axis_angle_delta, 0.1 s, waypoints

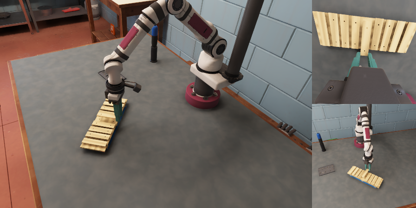R 442 -26 61, -1 1 -100, -66 -75 0, 22. Camera 667 580 685, -42 -63 -66, -85 53 4

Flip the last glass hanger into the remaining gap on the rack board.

position: 0.0 0.0 -1.0; rotation: -0.50 -0.87 -0.05 0.6; gripper: 1.6
